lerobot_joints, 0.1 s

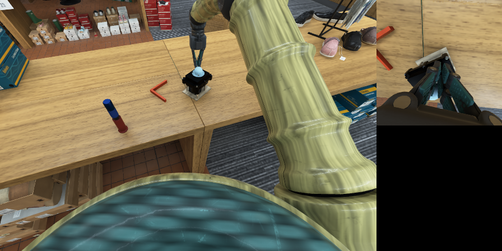R joints 117 -14 3 54 5 -72 2, 929 -3 143, -17 -3 -99, 17 -99 0, 6. Torso joints 576. Base. Camera 123 4 655, 59 3 -81, 6 -100 0
{"j1.pos": 117.1, "j2.pos": -14.2, "j3.pos": 2.9, "j4.pos": 53.7, "j5.pos": 4.7, "j6.pos": -72.2, "j7.pos": 2.4, "grip.pos": 6, "t1.pos": 576.0, "forward.pos": 0.0, "left.pos": 0.0, "turn_left.pos": 0.0}

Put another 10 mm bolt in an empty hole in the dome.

{"j1.pos": 116.9, "j2.pos": -14.2, "j3.pos": 2.9, "j4.pos": 53.7, "j5.pos": 4.7, "j6.pos": -72.1, "j7.pos": 2.4, "grip.pos": 5, "t1.pos": 576.0, "forward.pos": -0.1, "left.pos": 0.0, "turn_left.pos": 0.0}
